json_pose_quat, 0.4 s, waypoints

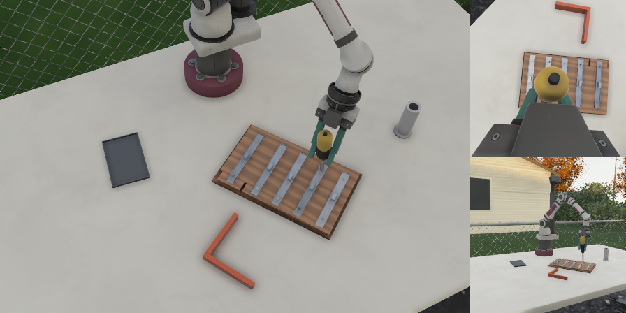R 450 76 138, 24 -33 -92, -81 -58 0, 32. Camera 942 -367 1071, -51 23 -83, 42 91 0
{"arm": {"position": [0.450, 0.076, 0.138], "rotation": [0.093, 0.871, -0.447, 0.184], "gripper": 0.032}}

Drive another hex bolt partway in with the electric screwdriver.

{"arm": {"position": [0.439, 0.091, 0.143], "rotation": [0.125, 0.854, -0.442, 0.243], "gripper": 0.000}}
